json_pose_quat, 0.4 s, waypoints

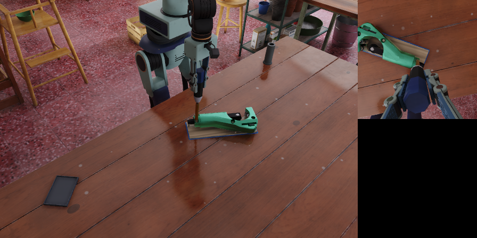R 413 -233 228, 0 0 -100, 3 -100 0, 31. Base. Camera 1040 -878 880, -55 49 -68, 66 75 0
{"arm": {"position": [0.413, -0.233, 0.228], "rotation": [0.000, -1.000, -0.013, 0.001], "gripper": 0.031}, "base": [0.000, 0.000, 0.000]}

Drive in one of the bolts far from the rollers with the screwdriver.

{"arm": {"position": [0.414, -0.233, 0.225], "rotation": [0.000, -1.000, -0.014, -0.002], "gripper": 0.000}, "base": [0.000, -0.001, 0.001]}
